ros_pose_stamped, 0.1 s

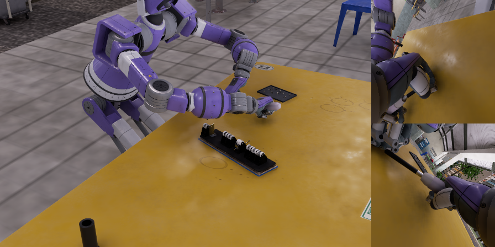R 631 42 12, 39 38 -84, 0 91 41, 0, tips 35 64 102, 20 38 67, 6 37 67, -10 35 60. L 462 58 -3, 28 -11 -95, 34 94 0, 0, tips 18 -41 105, 19 -53 107, 7 -45 63, -10 -43 56. Base. Camera 1275 -1522 905, -49 73 -48, 84 54 -3
right_pose: {position: {x: 0.6310, y: 0.0424, z: 0.0118}, orientation: {x: 0.043, y: 0.959, z: 0.207, w: 0.192}}
right_gripper: {position: 0.0000}
right_thumb: {thumb_x: 0.0348, thumb_y: 0.0640, thumb_z: 0.1022}
right_index: {index_x: 0.0197, index_y: 0.0382, index_z: 0.0673}
right_middle: {middle_x: 0.0059, middle_y: 0.0373, middle_z: 0.0668}
right_ring: {ring_x: -0.0097, ring_y: 0.0354, ring_z: 0.0603}
left_pose: {position: {x: 0.4624, y: 0.0583, z: -0.0026}, orientation: {x: 0.171, y: 0.973, z: -0.028, w: 0.150}}
left_gripper: {position: 0.0000}
left_thumb: {thumb_x: 0.0182, thumb_y: -0.0406, thumb_z: 0.1054}
left_index: {index_x: 0.0190, index_y: -0.0535, index_z: 0.1068}
left_middle: {middle_x: 0.0066, middle_y: -0.0447, middle_z: 0.0628}
left_ring: {ring_x: -0.0099, ring_y: -0.0427, ring_z: 0.0557}
base: {forward: 0.0000, left: 0.0000, turn_left: 0.000}

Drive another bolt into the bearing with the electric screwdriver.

right_pose: {position: {x: 0.6248, y: 0.0441, z: 0.0102}, orientation: {x: 0.043, y: 0.959, z: 0.206, w: 0.190}}
right_thumb: {thumb_x: 0.0343, thumb_y: 0.0652, thumb_z: 0.1014}
right_index: {index_x: 0.0207, index_y: 0.0462, index_z: 0.0573}
right_middle: {middle_x: 0.0055, middle_y: 0.0468, middle_z: 0.0587}
right_ring: {ring_x: -0.0104, ring_y: 0.0442, ring_z: 0.0540}
left_pose: {position: {x: 0.4627, y: 0.0581, z: -0.0042}, orientation: {x: 0.171, y: 0.973, z: -0.027, w: 0.150}}
left_thumb: {thumb_x: 0.0190, thumb_y: -0.0446, thumb_z: 0.1034}
left_index: {index_x: 0.0190, index_y: -0.0505, index_z: 0.1057}
left_middle: {middle_x: 0.0066, middle_y: -0.0445, middle_z: 0.0626}
left_ring: {ring_x: -0.0099, ring_y: -0.0427, ring_z: 0.0556}
base: {forward: 0.0000, left: 0.0001, turn_left: 0.000}
